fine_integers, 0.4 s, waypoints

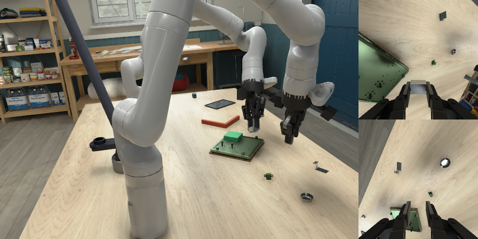R 483 -235 921, 9 27 -96, -76 -61 -24, 31. L 444 -53 888, -17 -50 -85, 13 -87 48, 31. Camera 71 -945 1265, 12 93 -34, 99 -16 -7
48314,-23459,92148,-25882,12100,393,3087,44396,-5260,88843,26124,1192,-2681,3055

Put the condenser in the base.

47615,-23977,91207,-28211,13165,16,3087,42023,-3977,86256,28194,6861,-2121,2183
